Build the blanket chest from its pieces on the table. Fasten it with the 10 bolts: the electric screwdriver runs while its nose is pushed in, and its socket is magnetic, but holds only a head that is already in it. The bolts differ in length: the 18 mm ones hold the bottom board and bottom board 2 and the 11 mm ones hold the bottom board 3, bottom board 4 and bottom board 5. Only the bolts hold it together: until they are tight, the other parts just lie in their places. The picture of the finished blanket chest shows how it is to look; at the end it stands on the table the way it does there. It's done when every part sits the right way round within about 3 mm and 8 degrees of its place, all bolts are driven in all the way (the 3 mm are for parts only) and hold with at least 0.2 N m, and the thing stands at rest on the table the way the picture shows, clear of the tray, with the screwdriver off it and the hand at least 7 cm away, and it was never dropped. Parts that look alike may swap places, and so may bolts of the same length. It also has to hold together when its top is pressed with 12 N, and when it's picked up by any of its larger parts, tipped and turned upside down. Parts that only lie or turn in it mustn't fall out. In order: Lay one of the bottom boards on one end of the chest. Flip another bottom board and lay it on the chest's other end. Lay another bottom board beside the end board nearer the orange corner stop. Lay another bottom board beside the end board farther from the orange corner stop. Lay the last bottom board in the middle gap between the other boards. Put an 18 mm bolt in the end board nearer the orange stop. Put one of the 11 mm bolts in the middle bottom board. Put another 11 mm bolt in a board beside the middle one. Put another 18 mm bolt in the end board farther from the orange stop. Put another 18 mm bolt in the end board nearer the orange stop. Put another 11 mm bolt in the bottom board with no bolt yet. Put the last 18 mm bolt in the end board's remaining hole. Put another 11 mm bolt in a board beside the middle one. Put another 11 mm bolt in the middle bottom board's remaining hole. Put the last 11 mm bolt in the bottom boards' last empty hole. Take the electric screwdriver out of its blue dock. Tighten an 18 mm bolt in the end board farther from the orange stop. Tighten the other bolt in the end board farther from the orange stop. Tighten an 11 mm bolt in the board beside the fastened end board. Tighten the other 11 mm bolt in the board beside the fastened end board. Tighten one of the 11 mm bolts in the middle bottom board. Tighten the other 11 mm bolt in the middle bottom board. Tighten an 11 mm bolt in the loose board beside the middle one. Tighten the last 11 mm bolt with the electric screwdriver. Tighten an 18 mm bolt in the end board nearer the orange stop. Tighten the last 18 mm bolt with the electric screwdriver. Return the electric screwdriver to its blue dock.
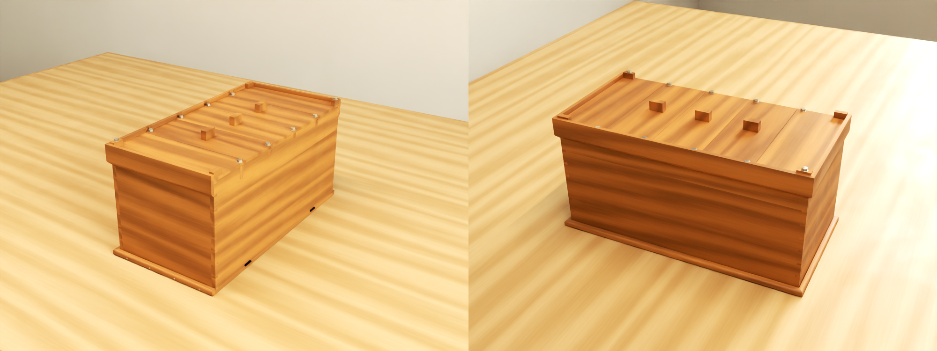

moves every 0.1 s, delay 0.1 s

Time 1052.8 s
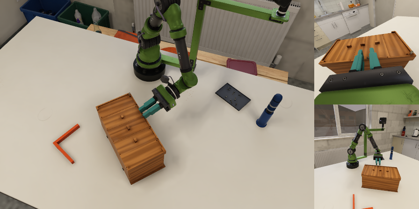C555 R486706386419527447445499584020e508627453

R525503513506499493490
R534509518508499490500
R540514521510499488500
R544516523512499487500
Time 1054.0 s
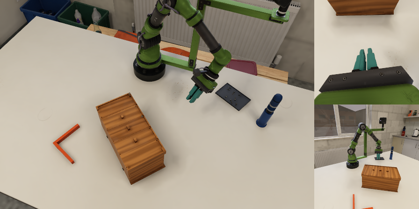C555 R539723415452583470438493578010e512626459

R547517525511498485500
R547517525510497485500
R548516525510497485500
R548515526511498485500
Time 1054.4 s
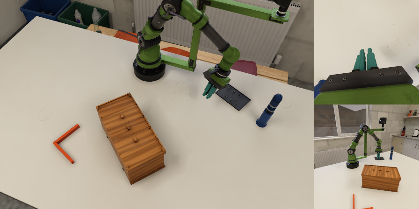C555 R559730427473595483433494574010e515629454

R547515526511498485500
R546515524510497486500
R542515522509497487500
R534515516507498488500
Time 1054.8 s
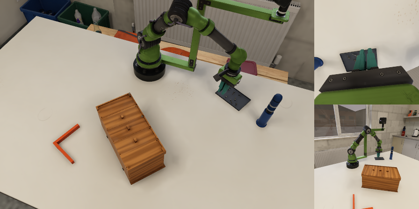C555 R580737438493600498429497571010e520634448

R523514510505499491500
R513512505503500495500
R506508501502500497500
R501504499
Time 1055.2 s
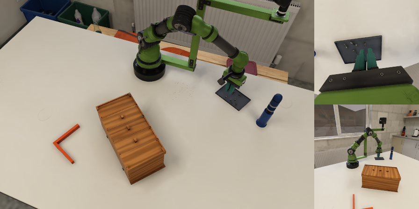C555 R589742442504600505428500570010e524639444

hold
hold
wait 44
R499502499
R498505497
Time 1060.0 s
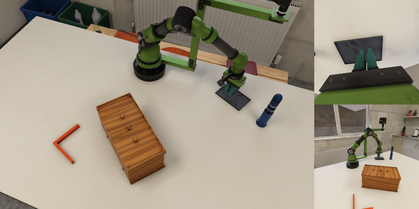C555 R589743442505600506428500570010e523639443

R496509495
R495511495
R496511496
R498509498
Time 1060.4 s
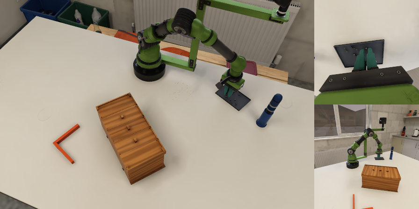C555 R587746440505600506428500570010e524641441

R499506499
R500504500
hold
R500502500500501500490
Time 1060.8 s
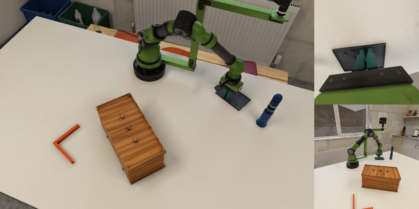C555 R587749440505600505428500569010e524642440

hold
R500502501500500500500
hold
hold
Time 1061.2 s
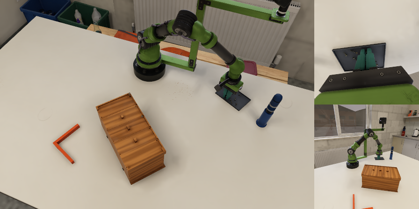C555 R587749440505600505429500570006e525642440

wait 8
R500501500
R500499500
R500496502
R502493506
R503494509
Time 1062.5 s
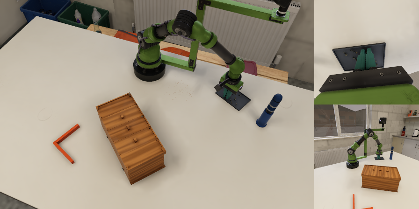C555 R587748440505600505428500570006e524641441

R503498512
R502502511e502502499
R502505506
R501506503e501505494
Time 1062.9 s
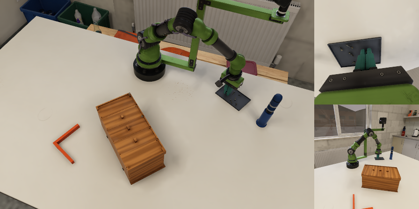C555 R588747445505600505428500570006e525641442

hold
R500502500500500500514
R500501500500500500504
hold
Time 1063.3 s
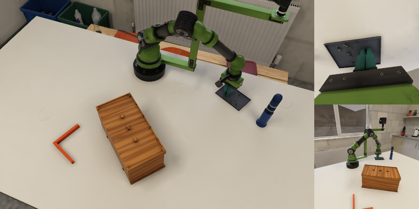C555 R588749445505600505428500570006e525642440

hold
hold
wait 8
R500499500
R501496500
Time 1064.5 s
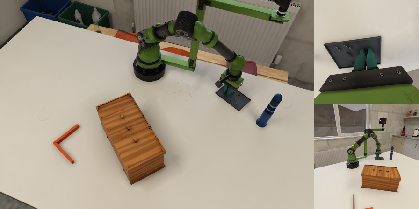C555 R588749445505600505429500570010e525642440

R502492501
R504488504
R505487505
R505489505
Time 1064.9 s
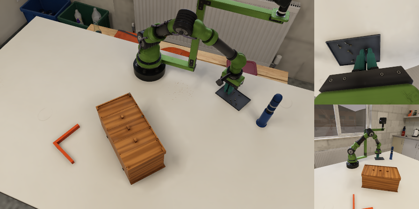C555 R589747446505600505428500570010e525641442

R504494504
R502498502
hold
hold
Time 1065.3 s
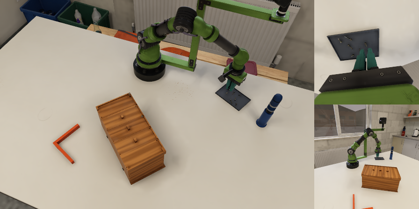C555 R591743448505600505429500570010e525640443

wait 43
R499501499
R496502497
R493504493
R490506489
R489508489
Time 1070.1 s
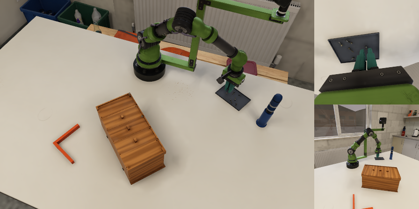C555 R589744445505600505428500570010e524640442

R491509491
R494509494
R497508497
R500506499
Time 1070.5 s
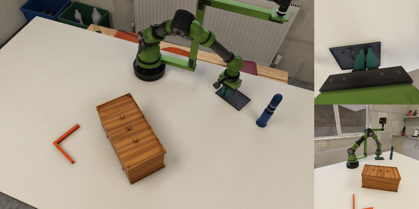C555 R585748442505600506428500570010e522641440

R500504500
R500502500
R500502500
R500502500500500500490
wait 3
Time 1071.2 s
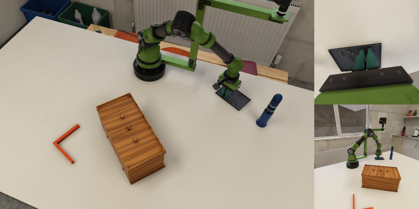C555 R585749442505600505429500570010e523642439

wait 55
R500501500
R500499500
R500497500
R500492500
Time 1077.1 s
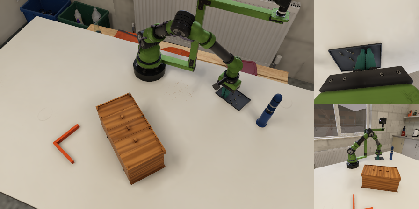C555 R585749442505600505429500570006e523642439

R497488498499500501500
R491486493498501504500
R484485487496501506500
R475484478494501509500
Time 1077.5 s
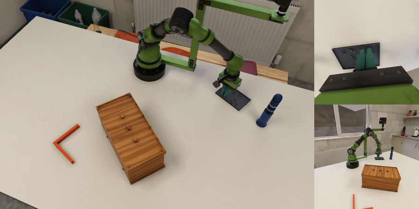C555 R583744441503600504429499570006e521639441

R467484471492502512500
R462483467491503514500
R459482466490503515500
R459482465489502515500
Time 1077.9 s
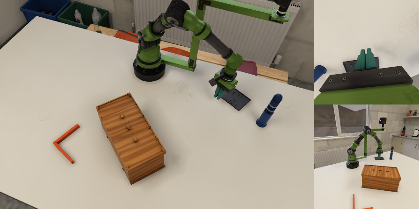C555 R570737429486599493431496573006e517634446

R459483465489502516500
R459482466489503516500
R459481465488503515500
R458481465488502515500
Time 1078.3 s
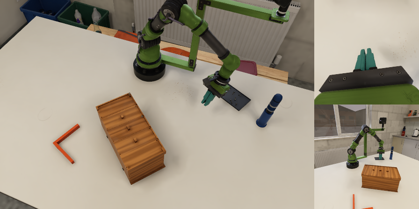C555 R552729413464591478436493576006e515631450

R458480465488502515500
R459480465488502515500
R459480465488502515500
R459480466488502514500
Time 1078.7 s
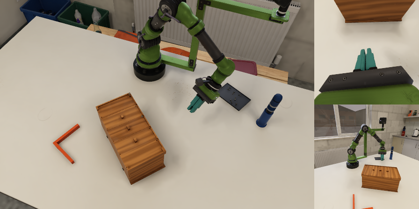C555 R534720398445576465440493580006e513630451

R459479466488501514500
R460479466488501514500
R462480467488501514500
R463481467488501514500
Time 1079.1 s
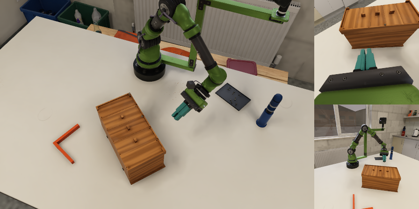C555 R516711383430555454443496582006e513630450

R464483469489501513500
R470488474490501511500
R478494481492500508500
R486499488496500505500
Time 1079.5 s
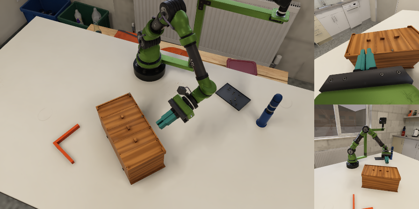C555 R501704369421533449445499584006e514633446

R493502494498500503500
R498502497
hold
hold
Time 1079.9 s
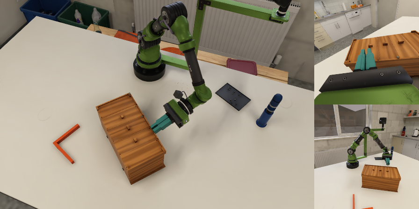C555 R497704366419526447445500584006e515635444

hold
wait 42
R498500503
R496501506
R493501509
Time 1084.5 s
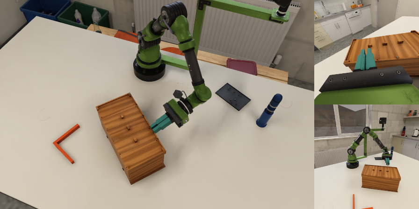C555 R496704367419526447445500584006e514634444

R491501512
R492502512
R494504509
R497505505
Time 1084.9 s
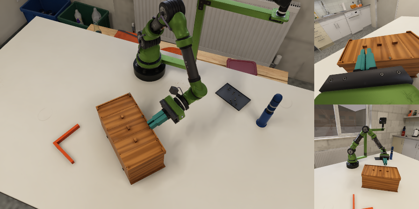C555 R493705371419526447445500584006e513632446

R499505502
R500504500
R500502500
R500501500
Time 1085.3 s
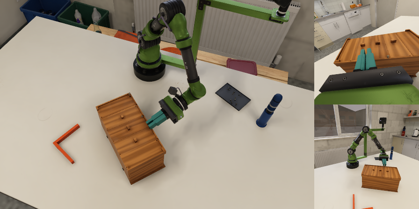C555 R492707372419526447445500584006e513633446

R501501501
hold
R499500501
R498500500
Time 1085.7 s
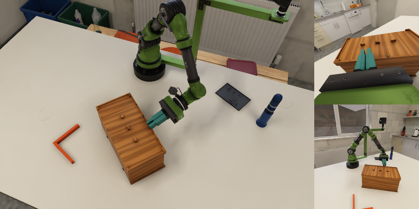C555 R493707372419526447445500584006e513633446

R498500499
hold
R500501498
R501501498
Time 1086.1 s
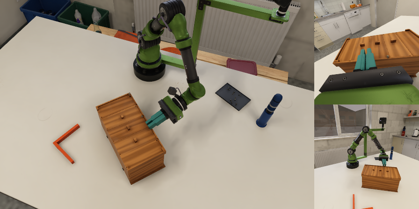C555 R492707372419526447445500584006e513633446

R502501500
hold
R502501501
R501501502
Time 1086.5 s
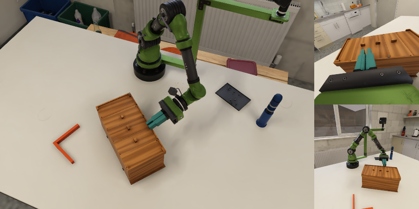C555 R492707372419526447445500584006e513633445

R500501502
R499501501
R498501500
hold
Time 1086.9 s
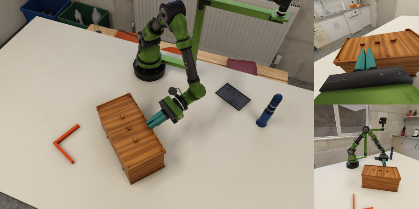C555 R492708372419526447445500584006e513633445

R500500499
R501500499
hold
hold
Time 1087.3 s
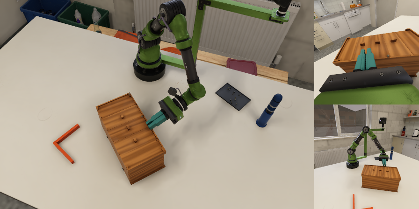C555 R492708372419526447445500584006e513633445

hold
hold
hold
R501500501
hold
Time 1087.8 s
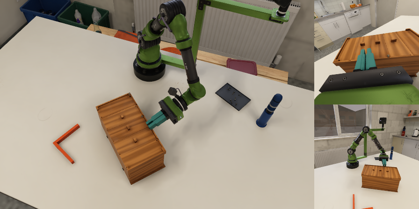C555 R492708372419526447445500584006e513633445

R501501501
R500501501
hold
R499500500
